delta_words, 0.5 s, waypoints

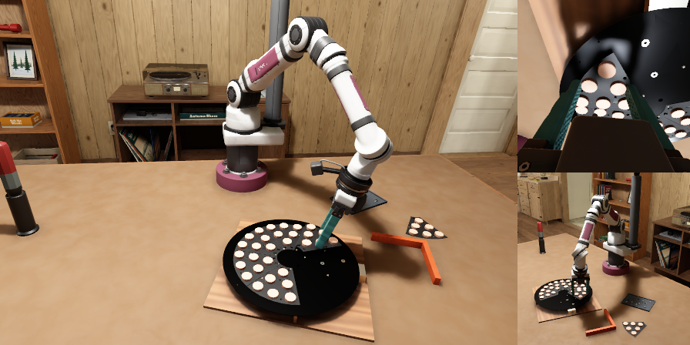R 171 465 608, -26 96 9, -34 0 -94, 58. Camera 520, 2 46 89, 100 -4 0

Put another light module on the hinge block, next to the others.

R down 13 away 1 close 10
